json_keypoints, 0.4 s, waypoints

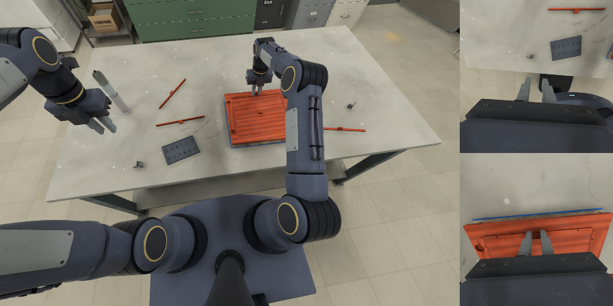R 667 -242 54, -1 1 -100, -3 -100 -1, 17. L 373 291 280, 0 0 -100, 0 -100 0, 23. Base. Camera 35 -10 689, 45 -7 -89, -16 -99 0
{"right": {"points": [668.1, -243.2, 173.8, 667.9, -224.0, 53.9, 666.8, -260.8, 53.7]}, "left": {"points": [373.2, 290.6, 400.2, 373.2, 269.5, 280.2, 373.3, 312.6, 280.3]}, "base": [0.0, 0.0, 0.000]}

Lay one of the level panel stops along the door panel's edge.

{"right": {"points": [668.2, -243.2, 173.0, 668.2, -216.3, 53.2, 666.6, -268.0, 52.7]}, "left": {"points": [373.3, 290.7, 400.2, 373.2, 269.6, 280.1, 373.3, 312.7, 280.3]}, "base": [0.1, 0.0, 0.000]}
